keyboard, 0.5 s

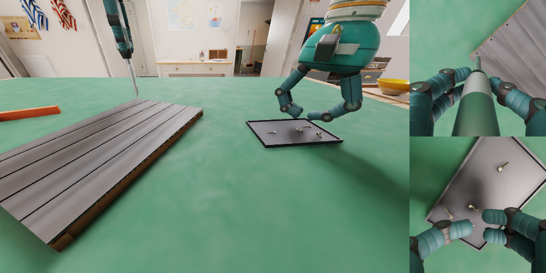R 196 116 250, -3 100 2, -73 -4 69, 10, tips 0 -14 129, 12 13 131, -12 13 131. L -195 -6 396, 0 100 1, 35 1 -94, 19, tips 0 20 145, 12 -15 147, -12 -16 146. Base. Camera 146, 0 54 84, 100 0 0

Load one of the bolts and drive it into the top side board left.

R> f9 q1 L> x14
